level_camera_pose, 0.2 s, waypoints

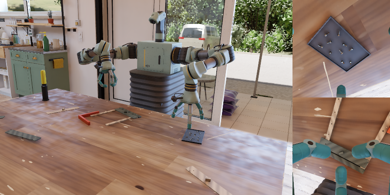R -203 352 1361, 20 91 -37, -44 42 79, 34, tips 0 -25 132, 22 13 133, -21 12 132. L 217 437 1089, 0 100 0, -81 0 58, 142, tips 0 82 147, 71 -41 146, -71 -41 146. Base. Camera 536, 1 29 96, 100 -3 0
R449588590520591463456542579034t500500500i500500500m500500500 L554609522500600500419500558142t500500500i500500500m500500500 B500500500

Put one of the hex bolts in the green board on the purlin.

L555609522500600501416499554137t500495502i493504503m508505503
